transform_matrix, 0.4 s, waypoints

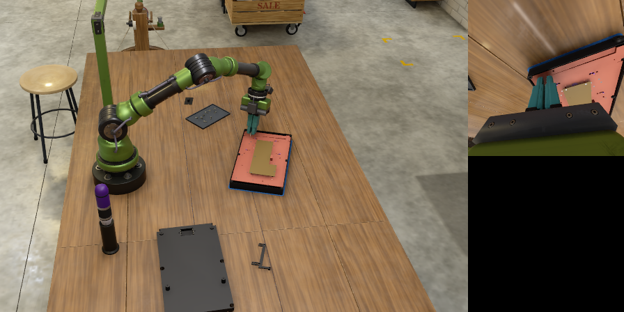R 463 169 801, -12 -19 -97, 87 -50 -1, 6. Camera 143 -1389 1902, 13 78 -61, 99 -14 3
matrix: 0.482 0.867 -0.121 0.463 0.847 -0.497 -0.190 0.169 -0.225 -0.011 -0.974 0.801; gripper: 0.006

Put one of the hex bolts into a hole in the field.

matrix: 0.482 0.868 -0.121 0.463 0.847 -0.497 -0.189 0.169 -0.224 -0.011 -0.974 0.797; gripper: 0.020
